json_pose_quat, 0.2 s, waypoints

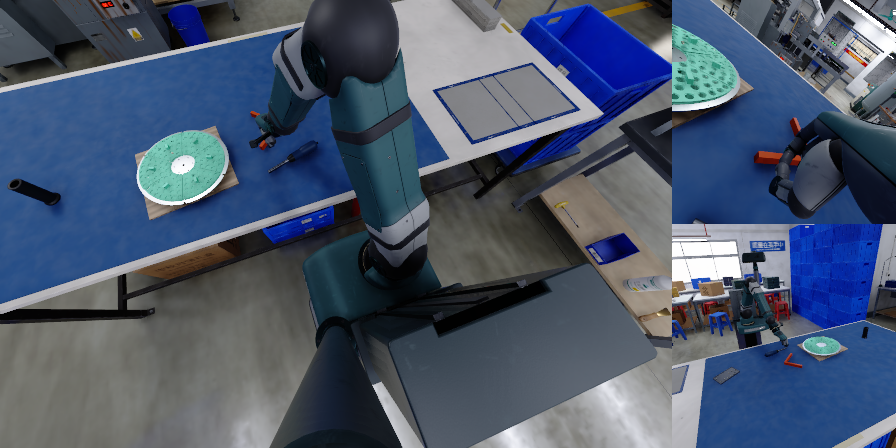R 576 199 66, 8 15 -99, 98 18 10, 0, tips 19 41 106, 19 53 107, 6 45 63. Base. Camera -7 155 676, 34 -12 -93, -33 -95 0
{"arm": {"position": [0.576, 0.199, 0.066], "rotation": [0.018, -0.637, -0.766, -0.082], "gripper": 0.000, "thumb": [0.019, 0.041, 0.106], "index": [0.019, 0.053, 0.107], "middle": [0.006, 0.045, 0.063]}, "base": [0.000, 0.000, 0.000]}

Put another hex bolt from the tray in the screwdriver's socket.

{"arm": {"position": [0.552, 0.240, 0.060], "rotation": [0.021, -0.630, -0.772, -0.084], "thumb": [0.018, 0.043, 0.104], "index": [0.020, 0.051, 0.106]}}
